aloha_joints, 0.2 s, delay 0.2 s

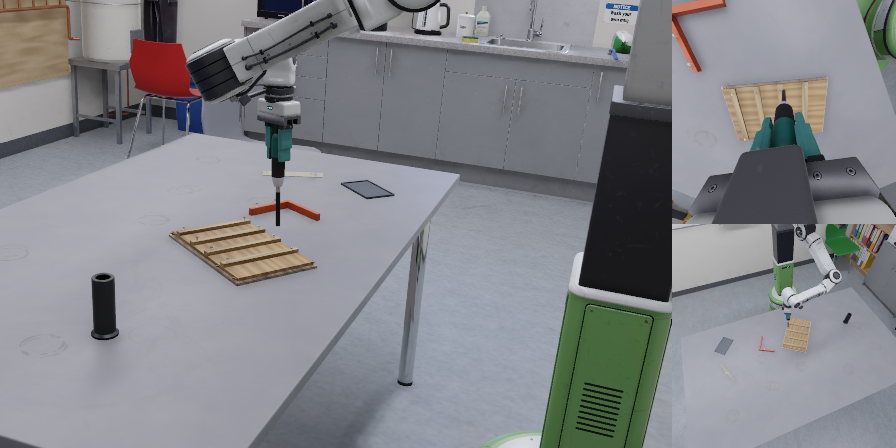R joints -21 60 94 100 -63 -94 38, 661 -241 225, -5 3 -100, -89 46 6, 31. Torso joints 599. Base. Camera -12 1332 682, 30 -89 -34, -94 -34 7
[-0.371, 1.054, 1.637, 1.745, -1.096, -1.640, 0.661, 0.33, 0.599, 0.000, 0.000, 0.000]

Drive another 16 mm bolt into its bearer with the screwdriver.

[-0.396, 1.042, 1.668, 1.772, -1.039, -1.594, 0.649, 0.00, 0.599, 0.000, 0.000, 0.000]
